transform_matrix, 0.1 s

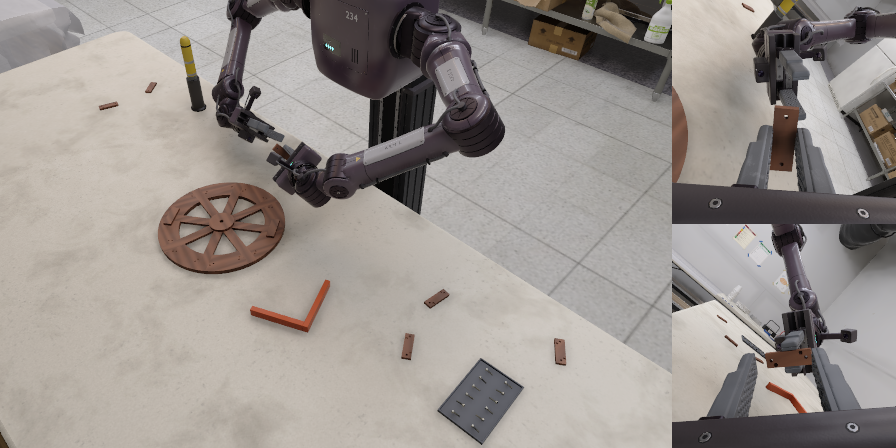R 320 -72 897, 6 97 25, 65 -23 73, 45. L 360 24 902, -35 -91 -25, -77 13 62, 19. Base. Camera 1026 896 1739, -49 -51 -70, -71 70 -1
right matrix: -0.760 0.647 0.060 0.320 -0.116 -0.226 0.967 -0.072 0.639 0.728 0.247 0.897; gripper: 0.045
left matrix: 0.531 -0.773 -0.346 0.360 -0.405 0.127 -0.906 0.024 0.744 0.621 -0.246 0.902; gripper: 0.019
base: 0.000 0.000 0.000

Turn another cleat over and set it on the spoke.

right matrix: -0.778 0.623 0.084 0.285 -0.049 -0.194 0.980 -0.108 0.627 0.758 0.181 0.895; gripper: 0.035
left matrix: 0.399 -0.861 -0.316 0.369 -0.558 0.045 -0.828 0.019 0.727 0.507 -0.463 0.891; gripper: 0.000
